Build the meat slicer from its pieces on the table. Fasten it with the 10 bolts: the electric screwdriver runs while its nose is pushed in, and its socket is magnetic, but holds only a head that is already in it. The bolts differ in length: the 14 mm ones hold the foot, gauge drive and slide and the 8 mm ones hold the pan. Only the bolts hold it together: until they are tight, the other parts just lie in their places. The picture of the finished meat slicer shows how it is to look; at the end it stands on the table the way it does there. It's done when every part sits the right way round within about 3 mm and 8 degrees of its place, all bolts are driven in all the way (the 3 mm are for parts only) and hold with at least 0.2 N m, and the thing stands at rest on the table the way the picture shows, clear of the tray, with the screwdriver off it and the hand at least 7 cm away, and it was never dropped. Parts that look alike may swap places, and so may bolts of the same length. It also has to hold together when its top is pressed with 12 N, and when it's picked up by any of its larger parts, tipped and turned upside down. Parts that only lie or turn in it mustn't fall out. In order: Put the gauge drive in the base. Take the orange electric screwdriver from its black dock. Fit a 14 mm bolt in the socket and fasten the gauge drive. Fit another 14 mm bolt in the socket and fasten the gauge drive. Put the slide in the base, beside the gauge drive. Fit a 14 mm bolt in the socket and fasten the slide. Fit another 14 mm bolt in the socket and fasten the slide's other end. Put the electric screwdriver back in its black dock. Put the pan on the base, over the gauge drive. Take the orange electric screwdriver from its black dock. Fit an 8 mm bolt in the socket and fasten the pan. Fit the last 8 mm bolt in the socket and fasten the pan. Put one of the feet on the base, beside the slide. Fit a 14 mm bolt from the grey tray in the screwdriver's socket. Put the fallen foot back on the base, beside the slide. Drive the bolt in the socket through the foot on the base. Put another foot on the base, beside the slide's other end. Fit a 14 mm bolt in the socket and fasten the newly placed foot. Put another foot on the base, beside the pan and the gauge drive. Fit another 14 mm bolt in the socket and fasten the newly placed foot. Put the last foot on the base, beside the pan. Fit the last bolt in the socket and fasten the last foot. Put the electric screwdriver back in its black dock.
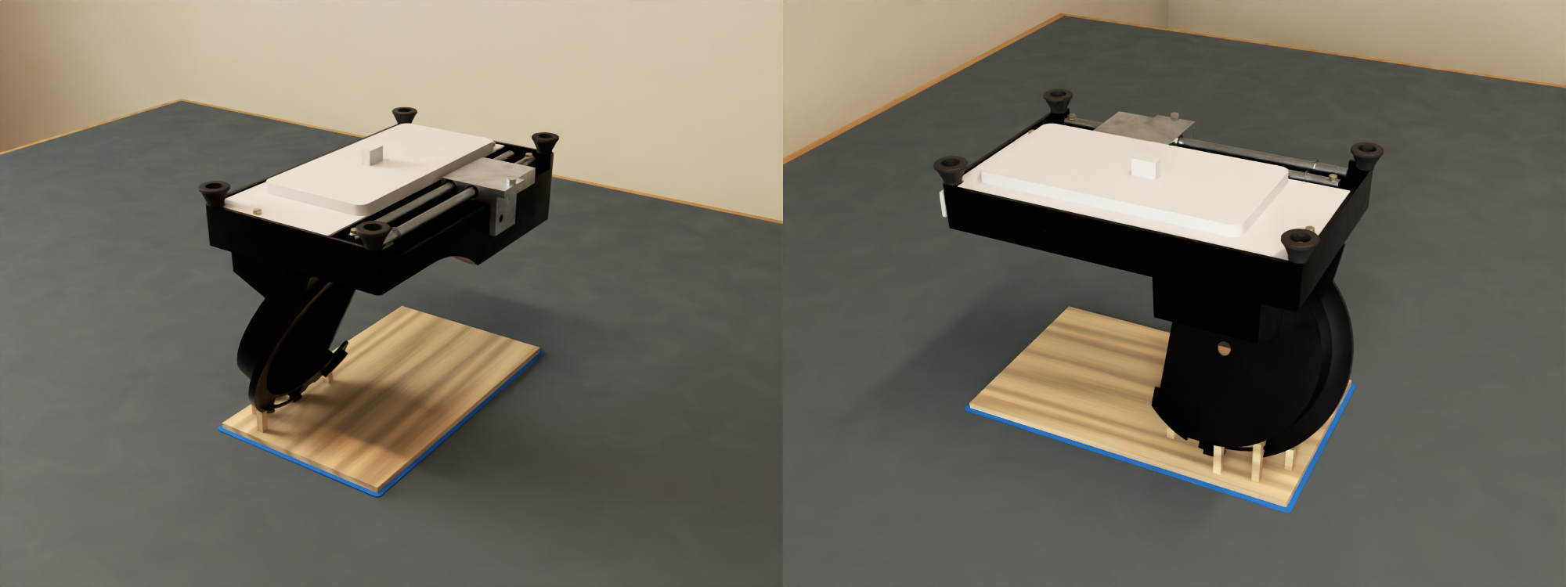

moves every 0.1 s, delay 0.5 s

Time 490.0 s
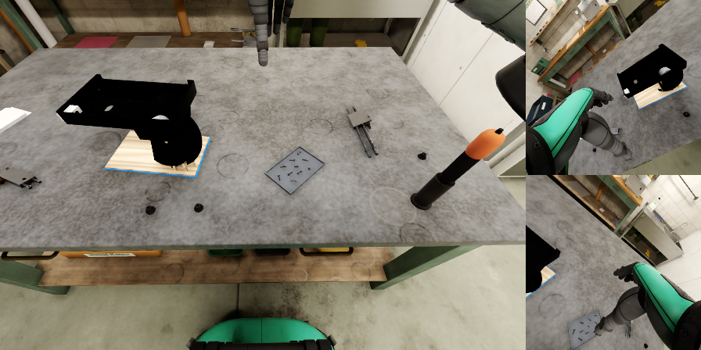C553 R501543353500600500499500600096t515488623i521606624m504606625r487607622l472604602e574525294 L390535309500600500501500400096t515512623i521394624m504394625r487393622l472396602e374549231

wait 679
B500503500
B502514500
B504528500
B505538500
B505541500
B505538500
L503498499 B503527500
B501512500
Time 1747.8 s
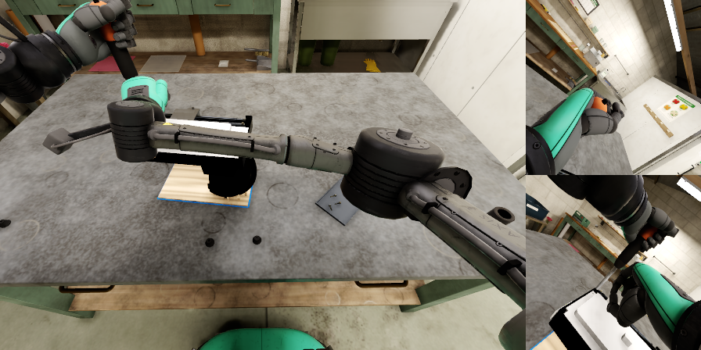C551 R441571350484582555472443577000t517541606i520551608m507544565r490542557l479541552e540554293 L448529365596492527528509404000t536436603i520464570m505465570r491468564l478468560e380554251

hold
hold
Lr500488489
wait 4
Li502491485
hold
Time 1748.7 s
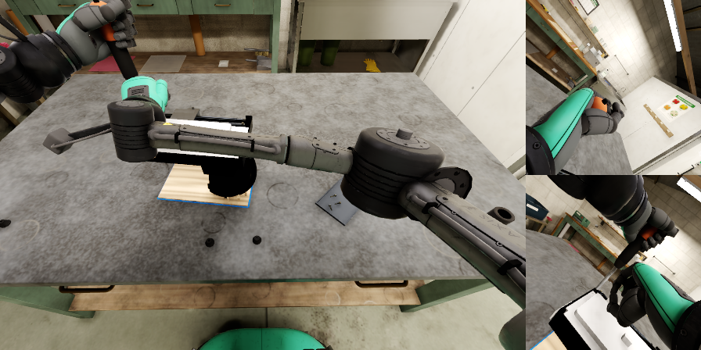C551 R441571350484582555472443577000t517541606i520551608m507544565r490542557l479541552e540554293 L448529365596492527528509404000t536436603i520464570m505465570r491468564l478468560e380554251

hold
Lr499488489
hold
hold
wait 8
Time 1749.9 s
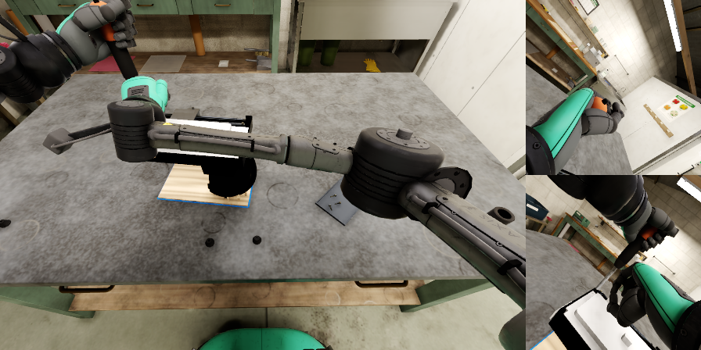C551 R441571350484582555472443577000t517541606i520551608m507544565r490542557l479541552e540554293 L448529365596492527528509404000t536436603i520464570m505465570r491468564l478468560e380554251

Lm499492487l499491489
Lr500487490
hold
hold
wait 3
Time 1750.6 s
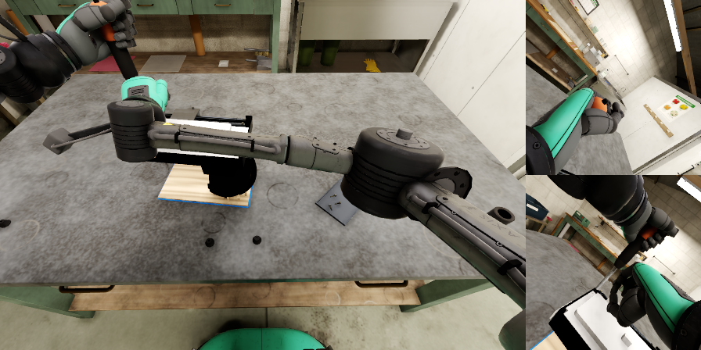C551 R441571350484582555472443577000t517541606i520551608m507544565r490542557l479541552e540554293 L448529365596492527528509404000t536436603i520464570m505465570r491468564l478468560e380554251

Lm500493487
Ll500490489
hold
hold
Li501491485
Lm500492487r501488489
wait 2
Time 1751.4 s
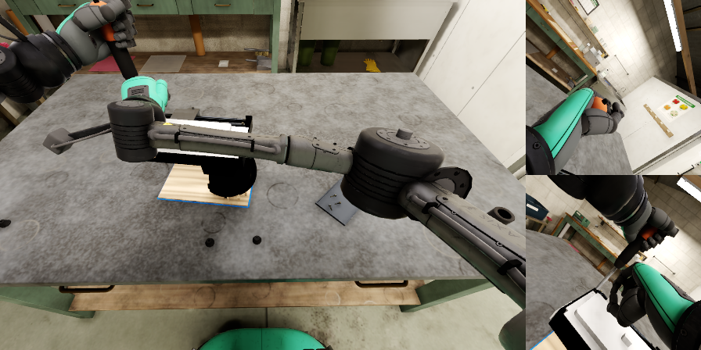C551 R441571350484582555472443577000t517541606i520551608m507544565r490542557l479541552e540554293 L448529365596492527528509404000t536436603i520464570m505465570r491468564l478468560e380554251

hold
Ll499490490
hold
hold
Lm501493487r500488489
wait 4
